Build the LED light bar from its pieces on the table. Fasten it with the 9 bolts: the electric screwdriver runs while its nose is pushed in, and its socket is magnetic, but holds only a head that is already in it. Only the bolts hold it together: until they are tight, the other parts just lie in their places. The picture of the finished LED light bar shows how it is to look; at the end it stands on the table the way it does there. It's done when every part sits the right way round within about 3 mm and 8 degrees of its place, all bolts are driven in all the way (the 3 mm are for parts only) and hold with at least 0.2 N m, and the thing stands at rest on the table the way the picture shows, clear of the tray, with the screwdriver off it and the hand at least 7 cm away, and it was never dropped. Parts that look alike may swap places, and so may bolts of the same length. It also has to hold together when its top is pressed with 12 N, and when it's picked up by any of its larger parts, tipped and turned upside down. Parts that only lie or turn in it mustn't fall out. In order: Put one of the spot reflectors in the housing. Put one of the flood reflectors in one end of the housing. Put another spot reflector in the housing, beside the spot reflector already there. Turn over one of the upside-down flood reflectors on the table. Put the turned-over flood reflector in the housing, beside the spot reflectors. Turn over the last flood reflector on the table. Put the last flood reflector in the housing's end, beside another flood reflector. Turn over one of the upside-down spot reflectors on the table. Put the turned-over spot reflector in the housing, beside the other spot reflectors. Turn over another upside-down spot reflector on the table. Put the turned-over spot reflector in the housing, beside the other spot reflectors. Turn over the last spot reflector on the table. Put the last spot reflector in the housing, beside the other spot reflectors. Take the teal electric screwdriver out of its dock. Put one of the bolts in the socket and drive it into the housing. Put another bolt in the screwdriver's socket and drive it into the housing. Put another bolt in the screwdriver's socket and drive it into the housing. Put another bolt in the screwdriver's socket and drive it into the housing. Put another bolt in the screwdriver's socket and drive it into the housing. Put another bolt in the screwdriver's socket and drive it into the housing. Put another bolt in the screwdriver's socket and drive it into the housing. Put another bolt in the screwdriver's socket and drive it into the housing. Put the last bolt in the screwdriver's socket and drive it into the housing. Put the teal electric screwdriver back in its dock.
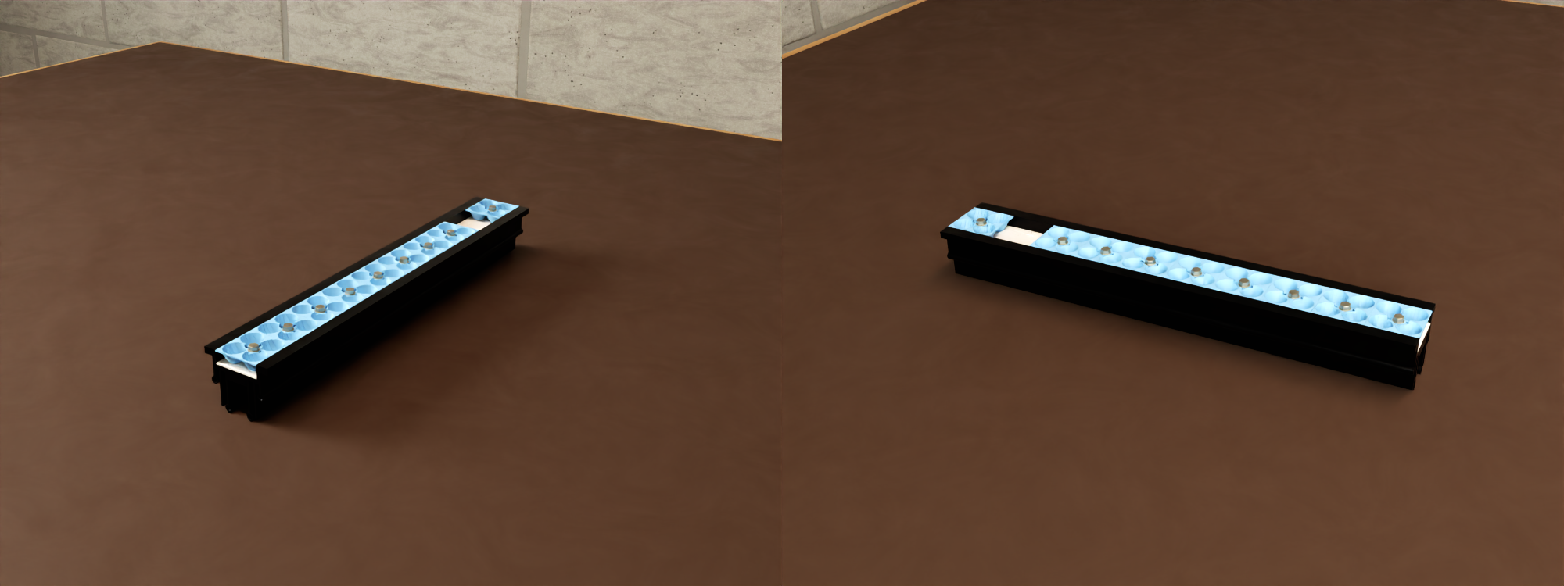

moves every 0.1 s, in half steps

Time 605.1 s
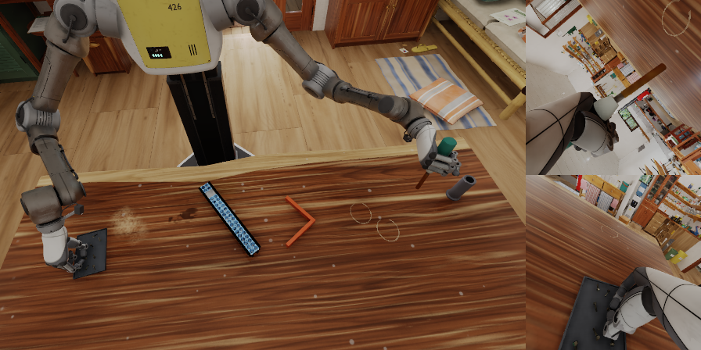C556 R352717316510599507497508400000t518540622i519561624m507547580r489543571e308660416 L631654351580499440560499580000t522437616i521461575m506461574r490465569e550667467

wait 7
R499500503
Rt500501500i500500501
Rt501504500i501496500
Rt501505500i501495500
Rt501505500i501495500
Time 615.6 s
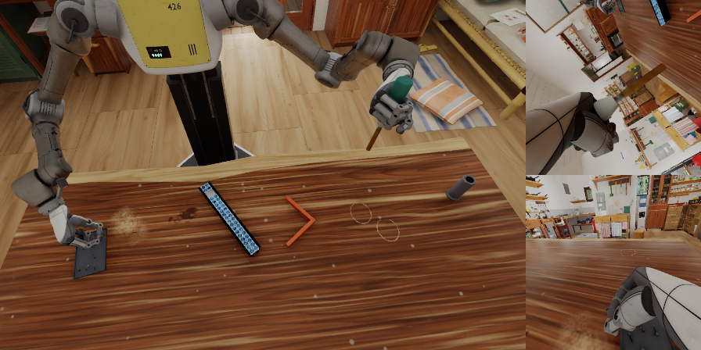C556 R369704329560579509508505400000t519545622i520556623m507548571r489545563e304664432 L575609346535504406594503535000t522438616i521461575m506461574r490465568e561656468

R518486517502498479500t499504498 L401494504502542506500
R518486517502496479500t499504498 L399496507502542506500
R517486515500496479500t499504498 L399498505504542505500
R518488517500498481500t499504498i500498500 L400498502503542503500
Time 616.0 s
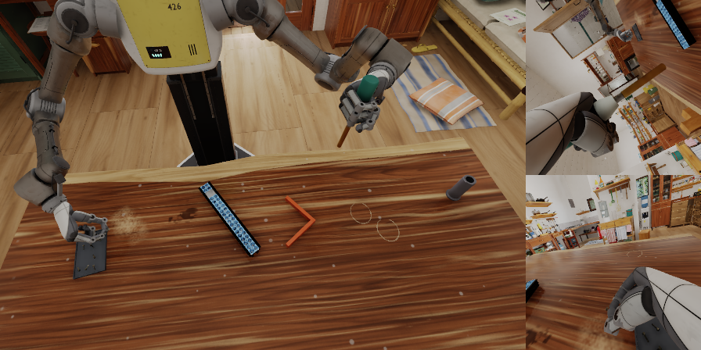C556 R374701333572568511511504401000t519545622i520556623m507548571r489545563e304664435 L550609347503506400600506504000t522438616i521461575m506462574r490465568e560656465

R519488519502498480500t499504498 L402498502503542501500r499492487
R520486517502496479500t499504498 L402500502504542501500i500493486
R520486517502496479500t499504498 L400498502504542501500
R518486517502496479500t499504498 L396498504504540501500
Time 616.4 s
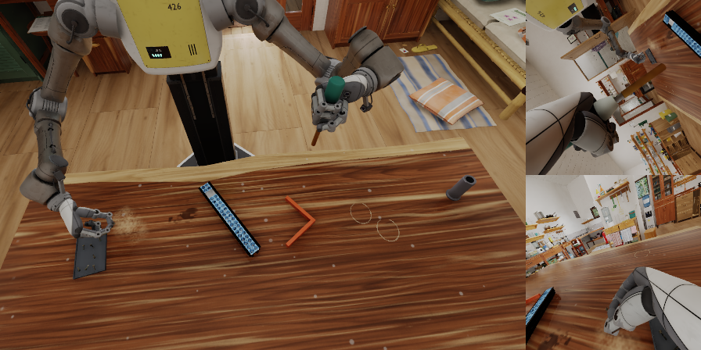C556 R379698336580558513513504401000t519544622i520556623m507548571r489545563e304665437 L531609347479508403598506479000t522438616i521461575m506462574r490465568e560656457

R516486518502498480500t499504498 L395498506504538501500
R516486518504498480500t499504498 L396496508504538499500
R519486519503496478500t499504498 L395494506504538499500e496488442
R521488519502496479500t499504498 L396494504503536497500
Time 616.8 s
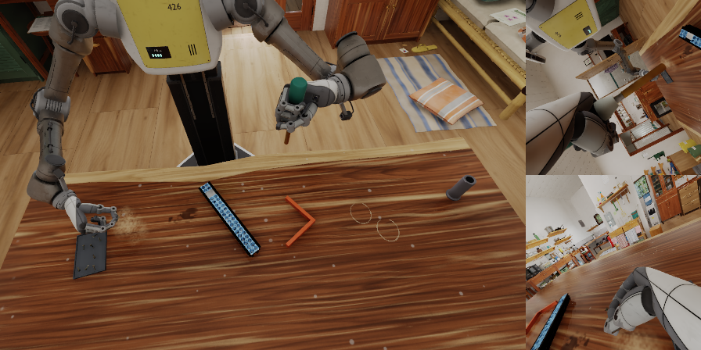C556 R384694340589543516516503401000t519544622i520556623m507548571r489545563e305667439 L505609349451510413587506452000t522438616i521461575m506462574r490465568e558655447

R521488519502496480500t499504498 L398496501503534497500
R520488517502496480500t499504498 L398496501501532497500
R520488517504496480500t499504498 L396498504501530497500
R520490517504496480500t499504498 L396498508501528497500
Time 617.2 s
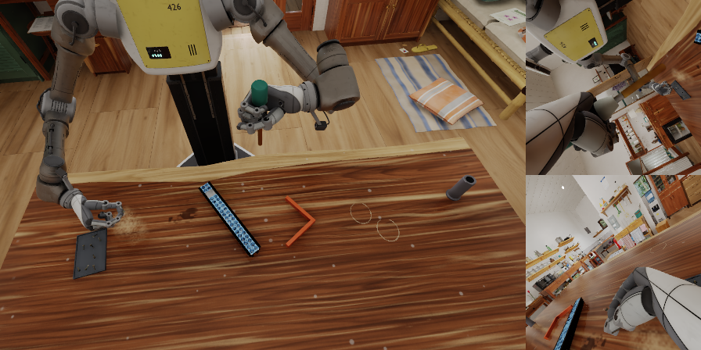C556 R388692343593532519519503402000t519544622i520556623m507548571r489545563e308670441 L486609349436512424577505436000t522438616i521461575m506462574r490465568e554654434

R521488519504496480500t499504498 L397496507499526498500
R523488518504498480500t499504498 L399496505499524498500
R523488518504498480500t499505498 L398494503499524498500e466488433
R522488516502496480500t499505498 L398494503499522498500
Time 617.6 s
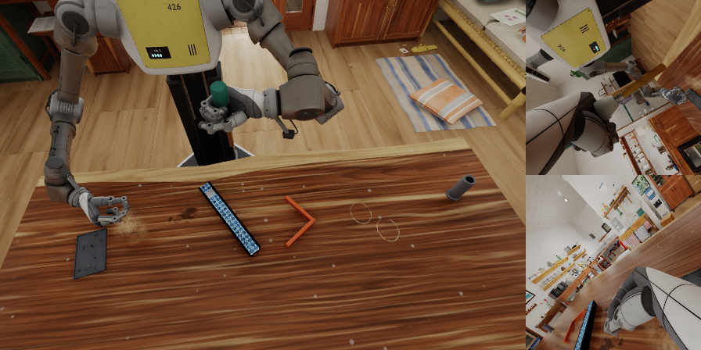C556 R393689347596516522522503402000t519545622i520556623m507548571r489545563e313673444 L462609350422513438563503422000t522438616i521461575m506462574r490465568e547654421

R520486517502496480500t499504498 L400494502499518498500
R520488517504496480500t499504498 L398496501497514499500
R521488519504496480500t499504498 L398498501498512501500
R521488519504496480500t499504498 L398498501496510501500
